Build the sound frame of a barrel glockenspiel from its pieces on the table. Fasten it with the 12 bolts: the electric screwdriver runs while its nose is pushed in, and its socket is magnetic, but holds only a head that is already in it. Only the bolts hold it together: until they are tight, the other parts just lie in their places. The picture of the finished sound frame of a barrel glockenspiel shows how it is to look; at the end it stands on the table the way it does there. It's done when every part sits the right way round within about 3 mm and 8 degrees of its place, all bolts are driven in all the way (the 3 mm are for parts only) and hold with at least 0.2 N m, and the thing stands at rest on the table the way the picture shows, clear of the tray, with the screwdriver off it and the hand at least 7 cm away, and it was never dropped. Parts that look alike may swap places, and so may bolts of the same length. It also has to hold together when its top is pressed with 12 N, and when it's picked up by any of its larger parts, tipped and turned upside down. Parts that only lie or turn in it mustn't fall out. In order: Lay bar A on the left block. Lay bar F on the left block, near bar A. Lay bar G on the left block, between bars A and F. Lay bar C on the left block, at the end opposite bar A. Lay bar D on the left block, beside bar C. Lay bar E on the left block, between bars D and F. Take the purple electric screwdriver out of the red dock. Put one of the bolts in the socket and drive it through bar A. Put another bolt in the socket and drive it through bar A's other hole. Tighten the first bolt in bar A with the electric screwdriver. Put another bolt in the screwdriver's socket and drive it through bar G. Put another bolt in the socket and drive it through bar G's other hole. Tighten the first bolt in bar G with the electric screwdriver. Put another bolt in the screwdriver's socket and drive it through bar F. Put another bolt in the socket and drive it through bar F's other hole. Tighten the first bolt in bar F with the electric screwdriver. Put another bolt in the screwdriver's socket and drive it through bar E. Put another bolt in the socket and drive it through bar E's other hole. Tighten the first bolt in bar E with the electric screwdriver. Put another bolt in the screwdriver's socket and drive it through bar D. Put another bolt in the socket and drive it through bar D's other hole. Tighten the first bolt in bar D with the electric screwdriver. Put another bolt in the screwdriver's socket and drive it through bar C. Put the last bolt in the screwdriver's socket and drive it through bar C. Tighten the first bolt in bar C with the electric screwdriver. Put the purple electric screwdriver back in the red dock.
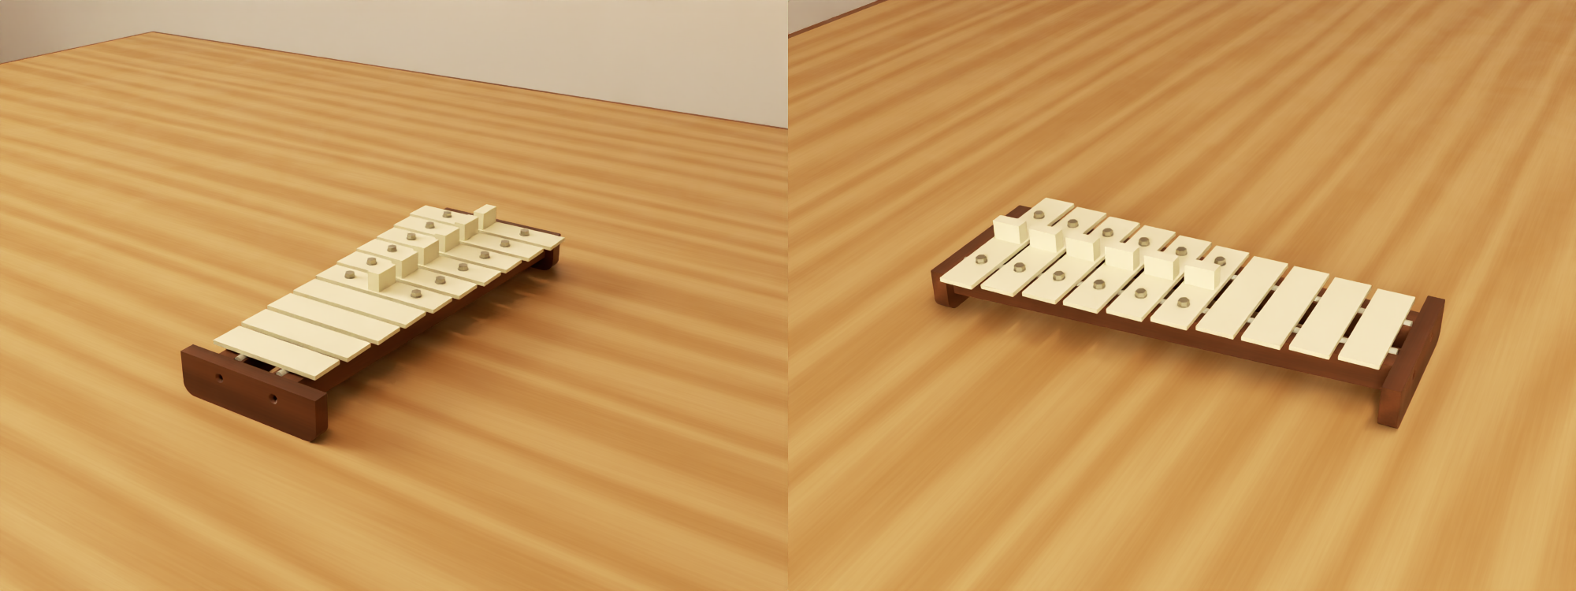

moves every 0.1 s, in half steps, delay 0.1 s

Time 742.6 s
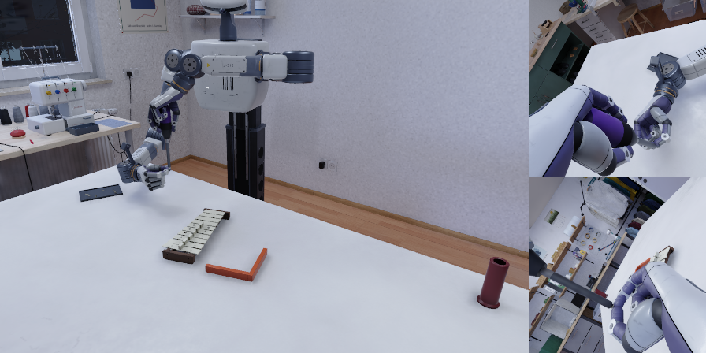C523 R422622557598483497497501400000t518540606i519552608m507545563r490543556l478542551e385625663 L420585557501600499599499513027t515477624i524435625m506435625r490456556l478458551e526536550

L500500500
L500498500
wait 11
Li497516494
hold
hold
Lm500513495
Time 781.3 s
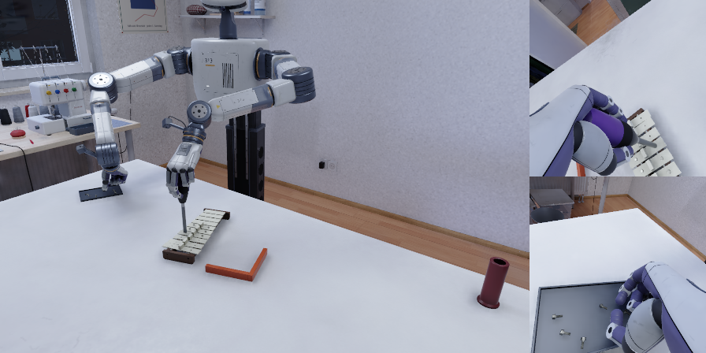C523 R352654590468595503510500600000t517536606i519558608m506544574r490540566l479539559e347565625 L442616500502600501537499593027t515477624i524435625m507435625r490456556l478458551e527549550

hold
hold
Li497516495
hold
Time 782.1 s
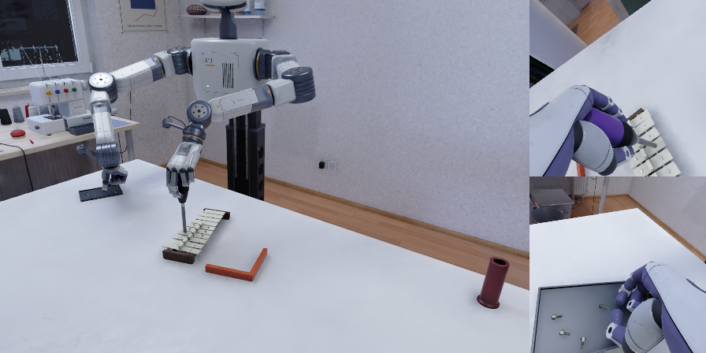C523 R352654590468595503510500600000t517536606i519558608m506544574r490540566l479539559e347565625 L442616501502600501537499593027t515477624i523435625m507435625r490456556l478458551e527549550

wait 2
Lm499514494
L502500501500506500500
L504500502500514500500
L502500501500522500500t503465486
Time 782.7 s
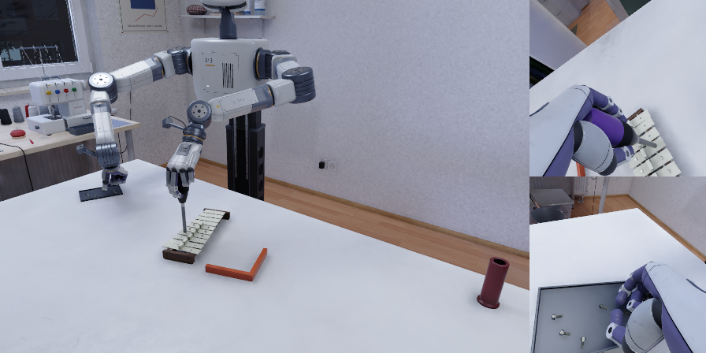C523 R352654590468595503510500600000t517536606i519558608m506544574r490540566l479539559e347565625 L442616501502600501540499591027t516477624i523435625m507435625r490456556l478458551e528549550

L502500501500528500500
L500500500500534500500
L500500500500536500500
L500500500502538501500e510494502
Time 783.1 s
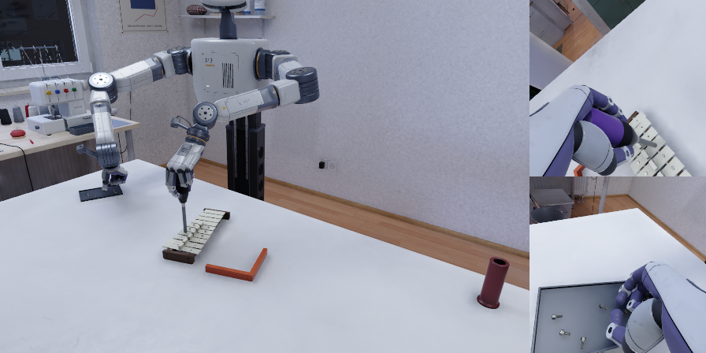C523 R352654590468595503510500600000t517536606i519558608m506544574r490540566l479539559e347565625 L442616501502600500559499580027t516477624i523435625m507435625r490456556l478458551e531549551

L500500500502538501500
L500500500500538500500
L499498502500538500500t502465486
L499498502500536500500
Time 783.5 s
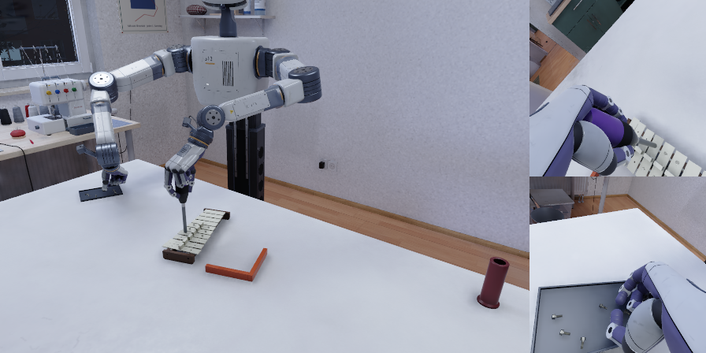C523 R352654590468595503510500600000t517536606i519558608m506544574r490540566l479539559e348565625 L442616501502600500580499560027t516477624i523435625m507435625r490456556l478458551e532549551

L499498502500536500500
L500498500500538500500t502465487
L500498500500538500500
L499498502500536500500
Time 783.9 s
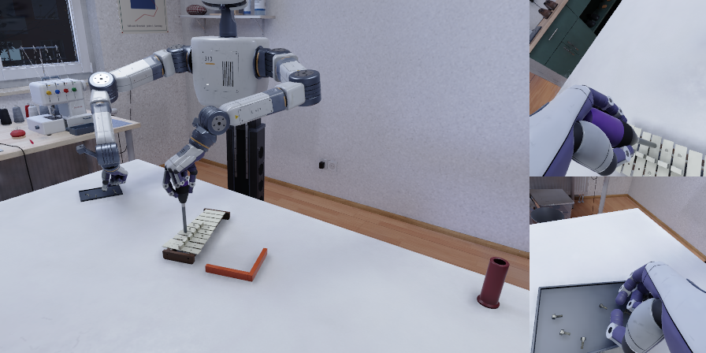C523 R352654590468595503510500600000t517536606i519558608m506544574r490540566l479539559e348564625 L442616501502600499593499537027t515477624i523435625m507435625r490456556l478458551e532553551

L499498502500534500500
L499498502500530500500
L499498502500526500500
L500496500500520500500
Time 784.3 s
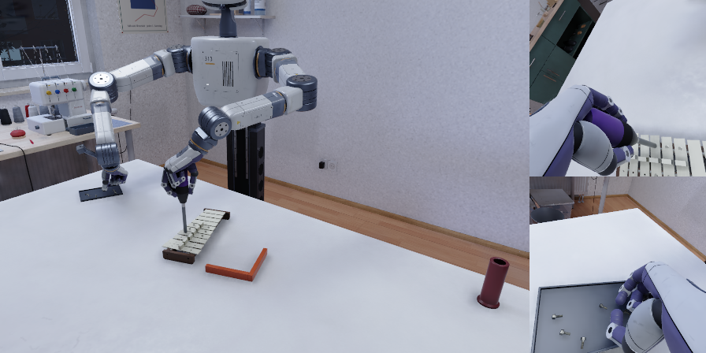C523 R352654590468595503510500600000t517536606i519558608m506544574r490540566l479539559e348564625 L441616501501600499599499514027t515477624i523435625m507435625r490456556l478458551e529556551

L500496500500512500500
L500496500500506500500
hold
hold
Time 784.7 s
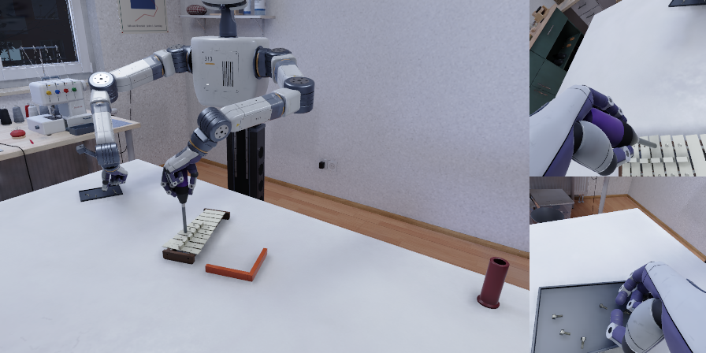C523 R352654590468595503510500600000t517536606i519558608m506544574r490540566l479539559e348564625 L441616501501600499600499505027t515477624i523435625m507435625r490456556l478458551e527557551

hold
hold
hold
hold
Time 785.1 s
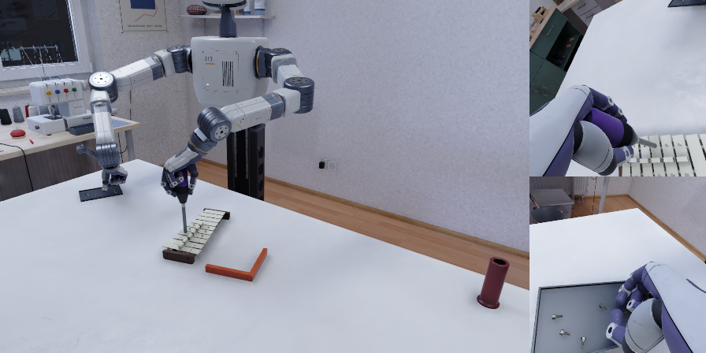C523 R352654590468595503510500600000t517536606i519558608m506544574r490540566l479539559e348564625 L441616501501600499600499505027t515477624i523435625m507435625r490456556l478458551e527557551

hold
hold
Li498516495
hold
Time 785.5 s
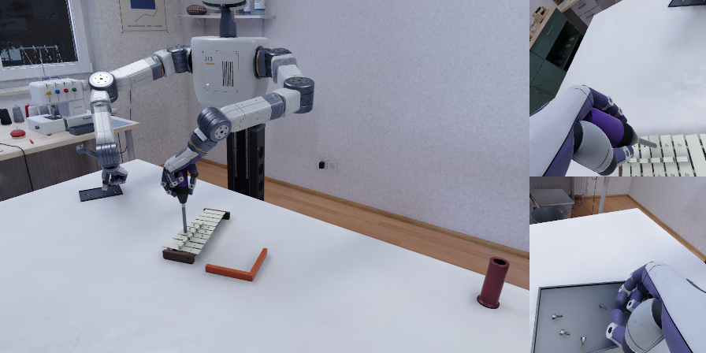C523 R352654590468595503510500600000t517536606i519558608m506544574r490540566l479539559e348564625 L441616501501600499600499506027t515477624i523435625m507435625r490456556l478458551e527557551

hold
hold
L499498502
hold
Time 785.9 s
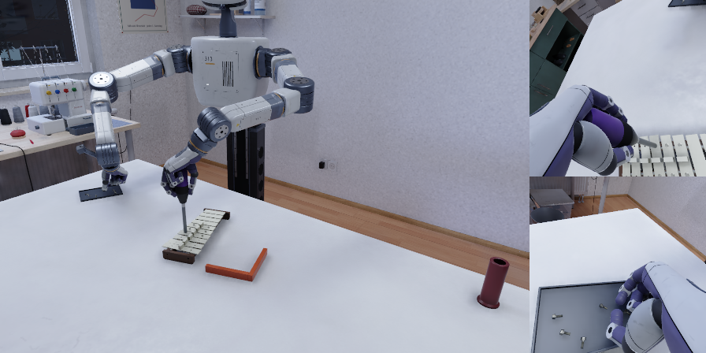C523 R352654590468595503510500600000t517536606i519558608m506544574r490540566l479539559e348564625 L441616501501600499600499506027t515477624i524435626m507435625r490456556l478458551e527557551

hold
hold
hold
hold
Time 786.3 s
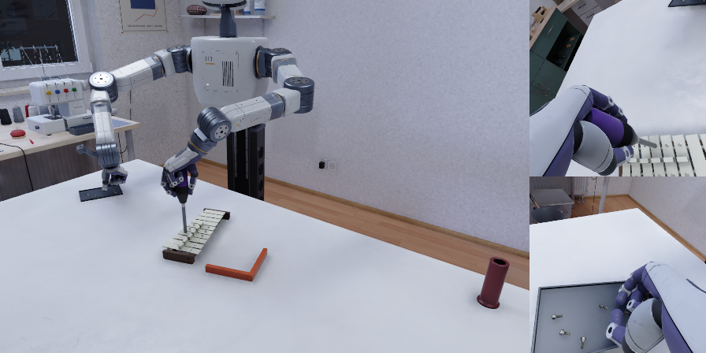C523 R352654590468595503510500600000t517536606i519558608m506544574r490540566l479539559e348564625 L441616501501600499600499506027t515477624i524435626m507435625r490456556l478458551e527557551

hold
hold
hold
hold
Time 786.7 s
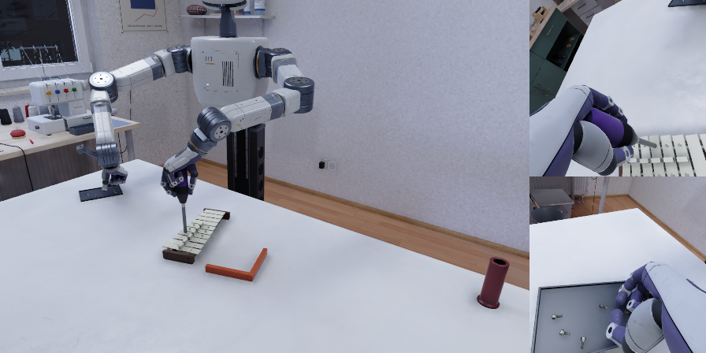C523 R352654590468595503510500600000t517536606i519558608m506544574r490540566l479539559e348564625 L441616501501600499600499506027t515477624i524435626m507435625r490456556l478458551e527557551

L502500501
L502502501
L502504501
L502506501
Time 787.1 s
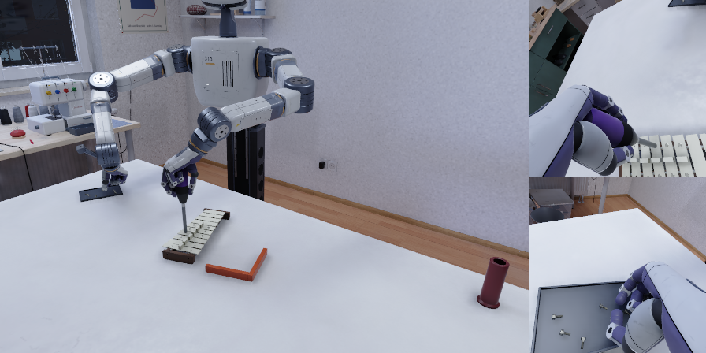C523 R352654590468595503510500600000t517536606i519558608m506544574r490540566l479539559e348564625 L441616501501600499600499506027t515477624i524435626m507435625r490456556l478458551e527557551

L503508499
L503510499
hold
L502508501
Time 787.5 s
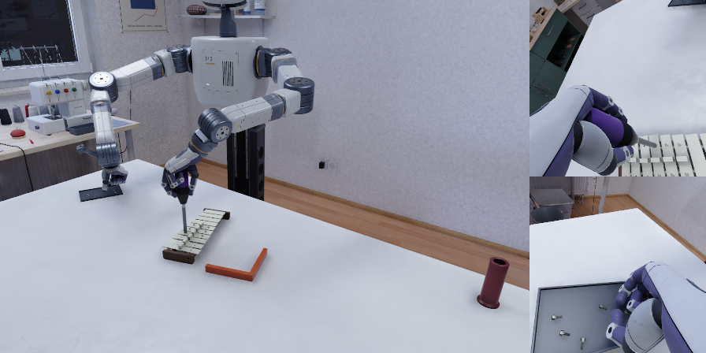C523 R352654590468595503510500600000t517536606i519558608m506544574r490540566l479539559e348564625 L442617501501600499600499506027t515477624i524435626m507435625r490456556l478458551e527557551

hold
hold
hold
L503508499
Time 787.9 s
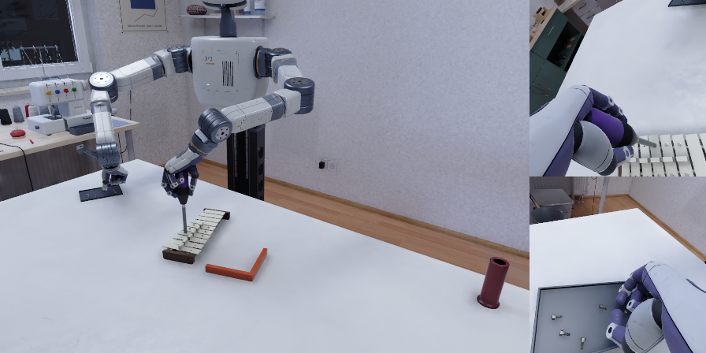C523 R352654590468595503510500600000t517536606i519558608m506544574r490540566l479539559e348564625 L442617501501600498600499506027t515477624i524435626m507435625r490456556l478458551e528557551

hold
hold
Lt501465487m499513495
hold
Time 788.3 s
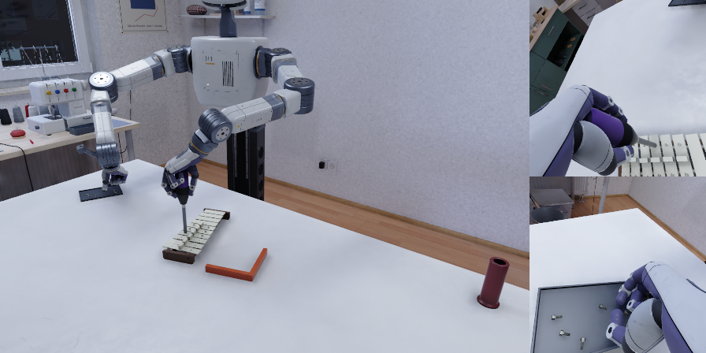C523 R352654590468595503510500600000t517536606i519558608m506544574r490540566l479539559e348564625 L442617501501600499600499506027t516477624i524435626m507435625r490457556l478458551e528557551

L502508501
hold
hold
L502508501t497465486i498517494
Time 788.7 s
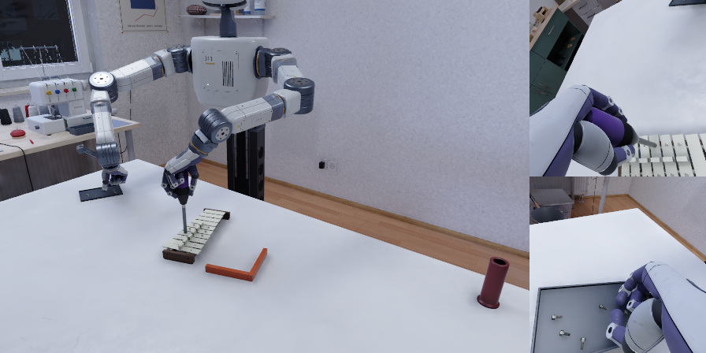C523 R352654590468595503510500600000t517536606i519558608m506544574r490540566l479539559e348564625 L442617501501600498600499506027t520477624i523434626m506436625r490457556l478458551e528557551

hold
Li498516494
L503510499
hold
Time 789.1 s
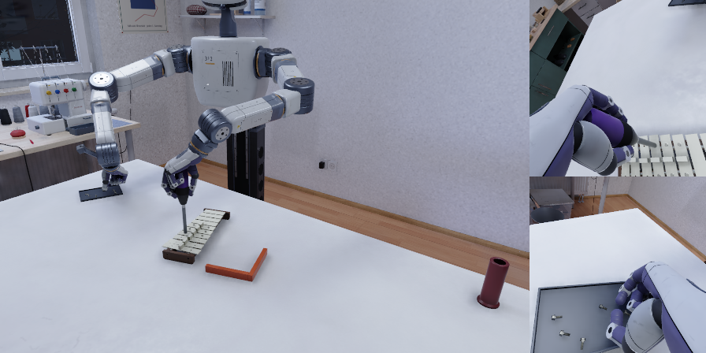C523 R352654590468595503510500600000t517536606i519558608m506544574r490540566l479539559e348564625 L442617501501600499600499506027t515477624i524435625m506435625r490456556l478458551e527558551

hold
Lt500465487i497515495
hold
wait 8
L503506499501498498500
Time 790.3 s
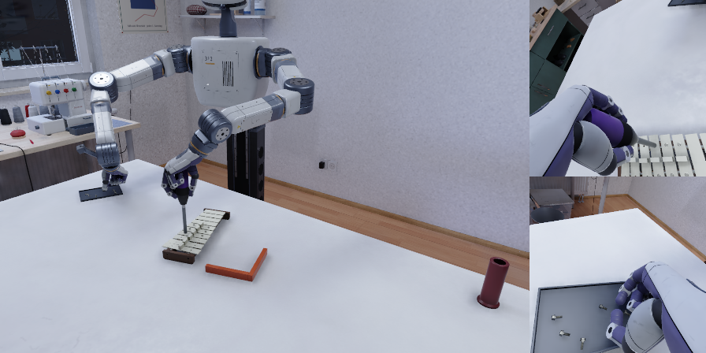C523 R352654590468595503510500600000t517536606i519558608m506544574r490540566l479539559e348564625 L442617501501600499600499506027t515477624i524435625m506435625r490456556l478458551e527558551

L503502499501494498500
L503500499500490500500
L503500499500492500500
L503498499501502498500
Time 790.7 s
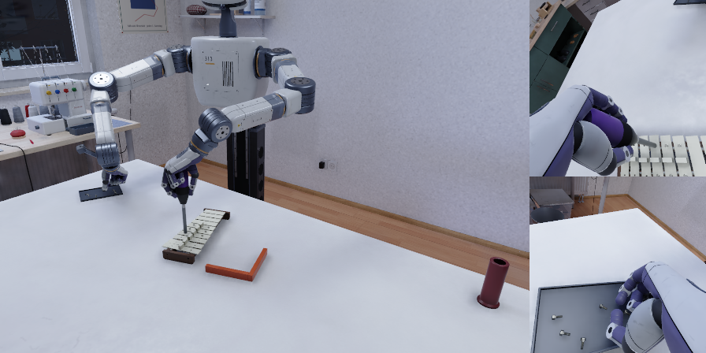C523 R352654590468595503510500600000t517536606i519558608m506544574r490540566l479539559e348564625 L442617501501600499599499511027t515477624i524435625m506435626r490456556l478458551e529557551

L501498498501512498500
L500498500500506500500m499514494
L500496500498492499500
L502496501498496499500
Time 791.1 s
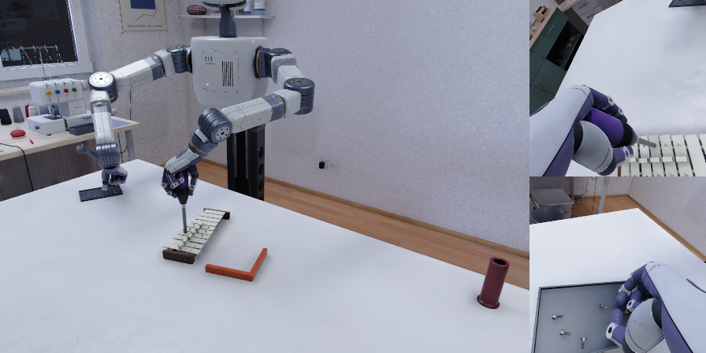C523 R352654590468595503510500600000t517536606i519558608m506544574r490540566l479539559e348564625 L442617501501600499600499509027t515477624i524435625m506435625r490456556l478458551e528557551

L500494500500512500500
L500494500500506500500
L498494499498488499500
L500492500498494499500
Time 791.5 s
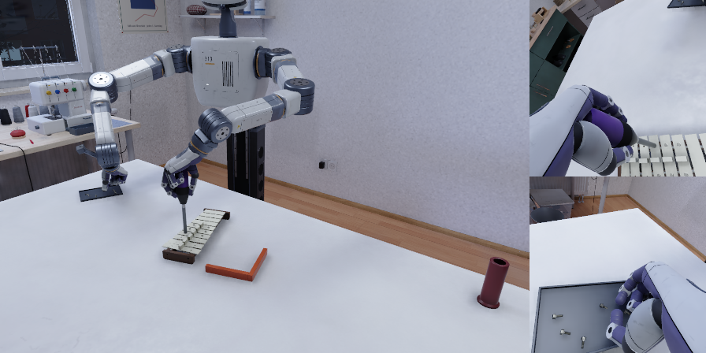C523 R352654589468595503510500600000t517536606i519558608m506544574r490540566l479539559e348564625 L442617501501600499600499509027t515477624i524435625m506435625r490456556l478458551e528557551

L499492502498512499500
L499494502500508500500
L497494501500492500500e505488498
L500492500
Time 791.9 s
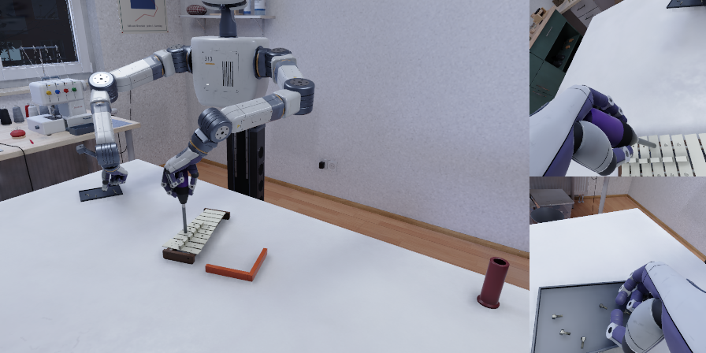C523 R352654589468595503510500600000t517536606i519558608m506544574r490540566l479539559e348565625 L442616501501600500600499507027t514477624i524435625m506435625r490456556l478458551e528557551

L502492501498504499500
hold
L500498500500504500500
hold
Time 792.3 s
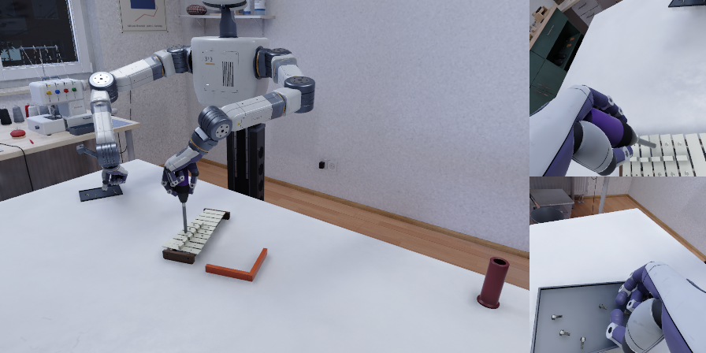C523 R352654590468595503510500600000t517536606i519558608m506544574r490540566l479539559e348565625 L442615501501600499600499505027t514477624i524435625m505435625r490456556l478458551e528556551

L499498502
hold
hold
hold
hold
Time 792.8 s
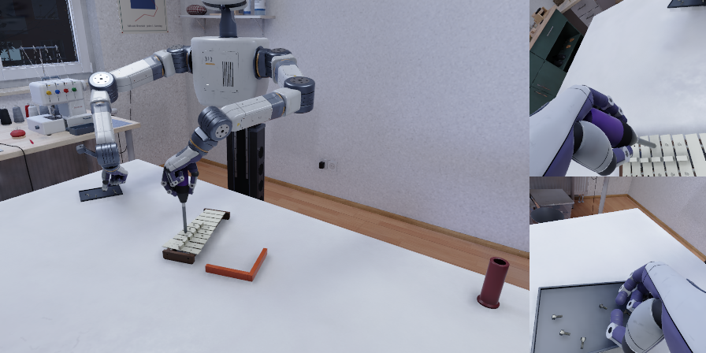C523 R352654590468595503510500600000t517536606i519558608m506544574r490540566l479539559e348565625 L442615501501600499600499505027t514477624i524435625m505435625r490456556l478458551e528556551

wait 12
Li498516495
hold
hold
hold
hold
hold
hold
hold
hold
Lt502465487
hold
hold
hold
hold
hold
hold
hold
hold
hold
hold
hold
L500496500500498500500
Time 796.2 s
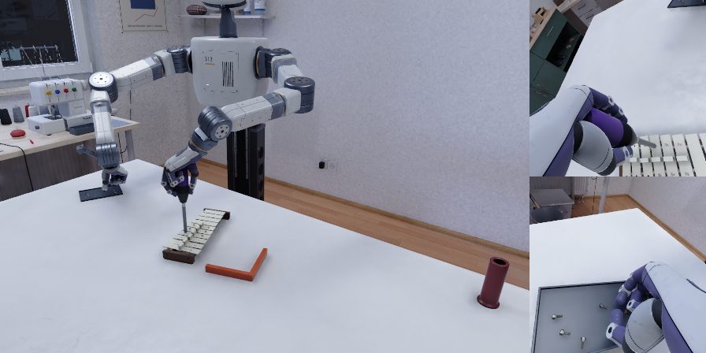C523 R352654590468595503510500600000t517536606i519558608m506544574r490540566l479539559e348565625 L442615501501600499600499505027t514477624i524435625m505435625r490456556l478458551e528556551

L500492500500492500500
L503486499500486500500
L505482498500478500500t503465487
L510482498500472500500i497516494
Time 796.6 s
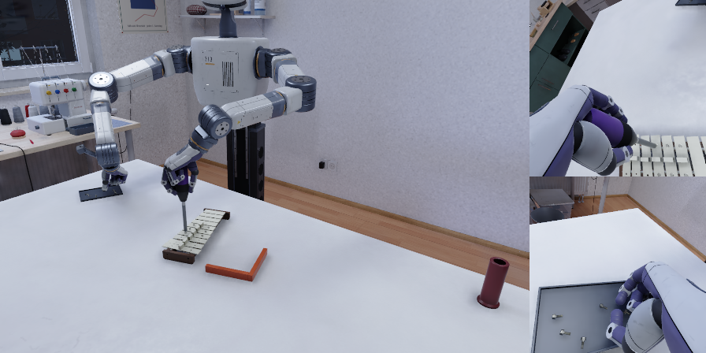C523 R352654590468595503510500600000t517536606i519558608m506544574r490540566l479539559e348565625 L442614501501600499599499515027t514477624i524435625m505435625r490456556l478458551e530555551

L512484497500468500500
L515486496500466500500
L515488496500464500500e523474502
L518492495500464500500
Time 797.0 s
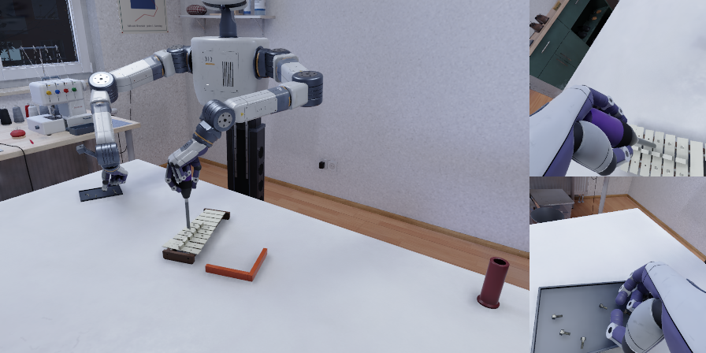C523 R352654590468595503510500600000t517536606i519558608m506544574r490540566l479539559e348565625 L445611500502600500592499539027t514477624i524435625m505435625r490456556l478458551e535550552

L518492495498464499500
L518492495500466500500
L518496493500464500500
L518498493500464500500
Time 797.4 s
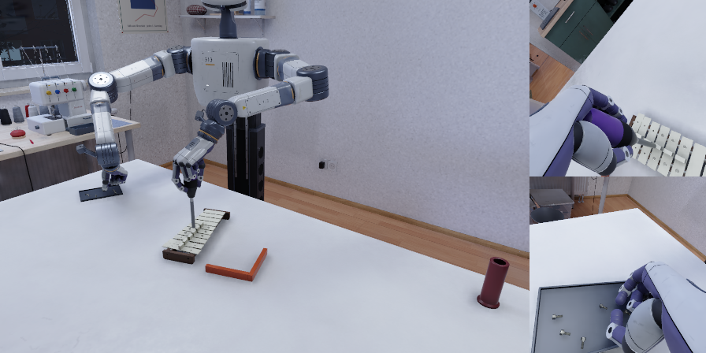C523 R352654590468595503510500600000t517536606i519558608m506544574r490540566l479539559e348565625 L449610498502600500578499562027t514477624i524435625m505435625r490456556l478458551e539547552

L518498493500464500500
L518498493500466500500
L516500494498466499500e502492501
L515502496498466499500
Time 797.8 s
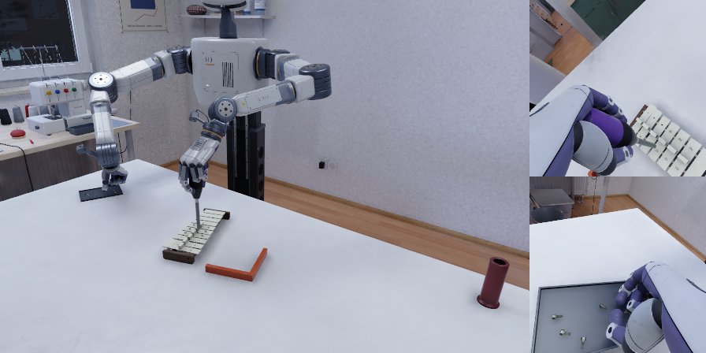C523 R352654590468595503510500600000t517536606i519558608m506544574r490540566l479539559e348565625 L453611497502600500560499580027t514477624i524435625m505435625r490456556l478458551e540546553

L510502498500470500500
L507502499500474500500
L505498498500480500500
L503500499500486500500
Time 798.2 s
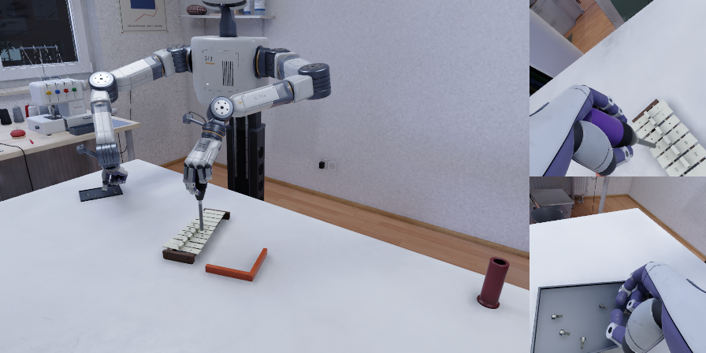C523 R352654590468595503510500600000t517536606i519558608m506544574r490540566l479539559e348564625 L455611496501600500543499590027t514477624i524435625m505435625r490456556l478458551e539546552

L500500500500490500500
L499498502501494498500
L501496503501496498500
L501496503500498500500
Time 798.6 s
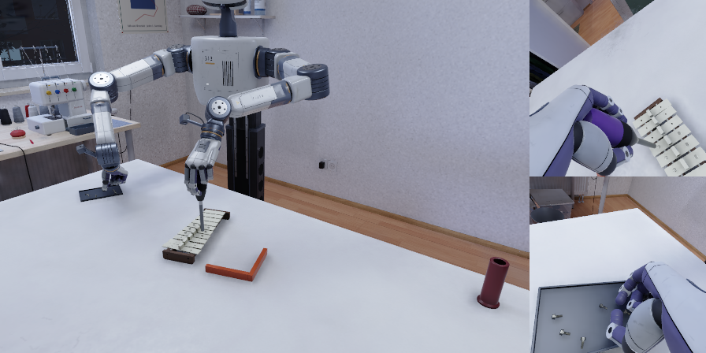C523 R352654590468595503510500600000t517536606i519558608m506544574r490540566l479539559e348564625 L455612496502600500538499593027t514477624i524435625m505435625r490456556l478458551e538547552

hold
L500498500
L500498500
hold
hold
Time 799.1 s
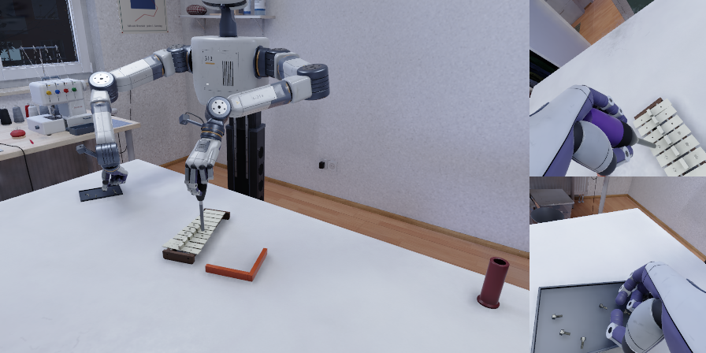C523 R352654590468595503510500600000t517536606i519558608m506544574r490540566l479539559e348564625 L455612496502600500537499593027t514477624i524435625m505435625r490456556l478458551e539547552

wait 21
Li497517494
hold
hold
Lm501513495
hold
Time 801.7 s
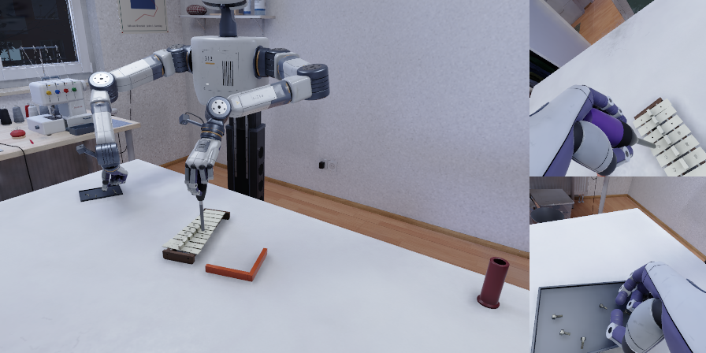C523 R352654590468595503510500600000t517536606i519558608m506544574r490540566l479539559e348564625 L455612496502600500537499593027t514477624i523435625m506435625r490456556l478458551e539547552

L499498502
L498502504
L498506505
L498508504
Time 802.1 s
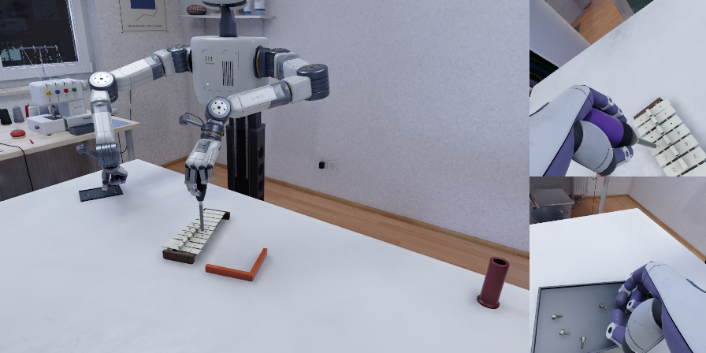C523 R352654590468595503510500600000t517536606i519558608m506544574r490540566l479539559e348564625 L455613497502600500537499593027t514477624i523435625m507435626r490456556l478458551e538547552

L497508503e496498498
L497510503
L497508503
L499506502
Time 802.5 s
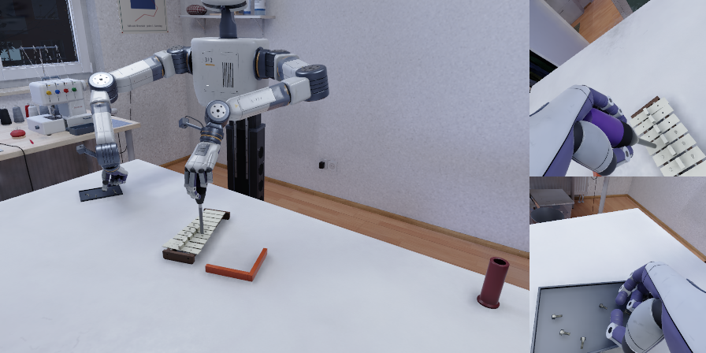C523 R352654589468595503510500600000t517536606i519558608m506544574r490540566l479539559e348565625 L454615497502600500537499593027t514477624i523435625m507435626r490456556l478458551e538548552

L500506500
hold
L500500500
hold
Li498516495
hold
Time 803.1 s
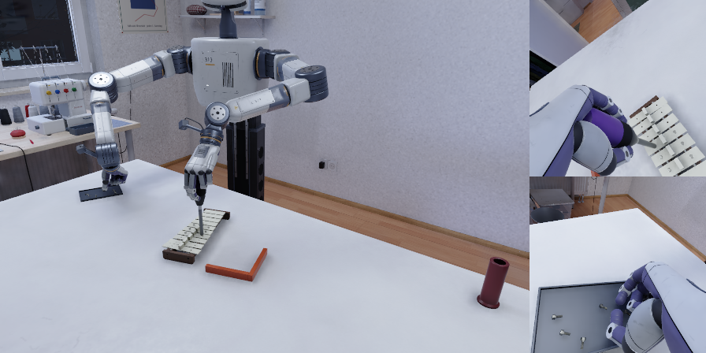C523 R352654590468595503510500600000t517536606i519558608m506544574r490540566l479539559e348565625 L454616497502600500537499593027t514477624i524435625m507435626r490456556l478458551e537548552

hold
Li497516494
hold
hold
Lt503465487
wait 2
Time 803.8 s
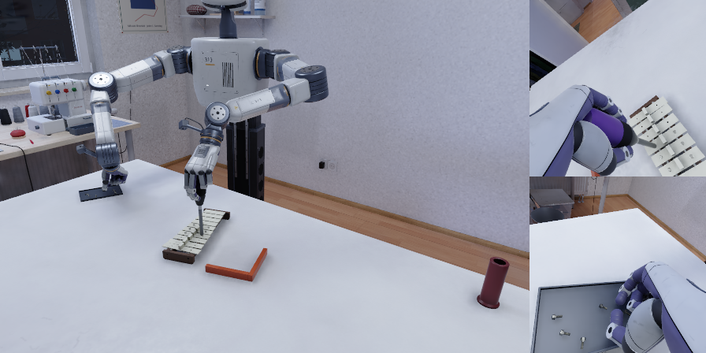C523 R352654590468595503510500600000t517536606i519558608m506544574r490540566l479539559e348565625 L454616497502600500537499593027t515477624i523435625m507435626r490456556l478458551e537548552

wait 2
L501500498500506500500
L503500497500516500500
L503500497500524500500
L502500496500528500500
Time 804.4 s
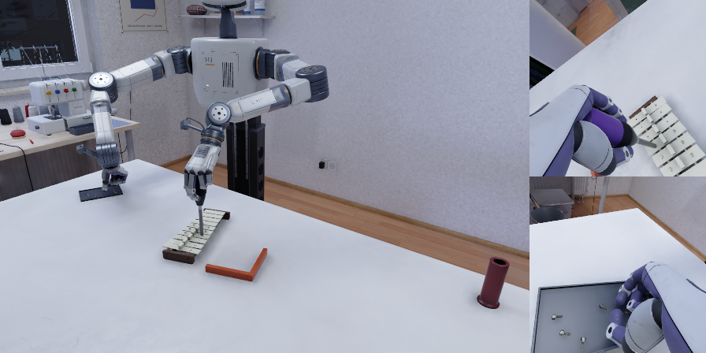C523 R352654590468595503510500600000t517536606i519558608m506544574r490540566l479539559e348565625 L455616497502600500544499590027t515477624i523435625m507435626r490456556l478458551e539548552

L501500498500534500500
L500500500500538500500e508494501
L500500500500536500500
L500500500500536500500
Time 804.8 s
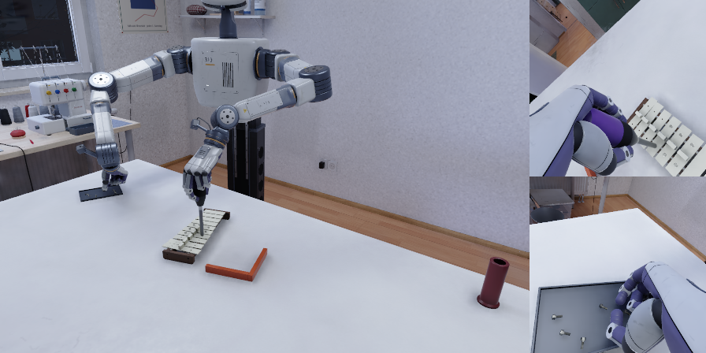C523 R352654590468595503510500600000t517536606i519558608m506544574r490540566l479539559e348565625 L455616497502600500566499575027t515477624i523435625m507435626r490456556l478458551e541548553

L499500502500538500500
L499500502500538500500
L500500500500538500500i498516495
L500500500500538500500
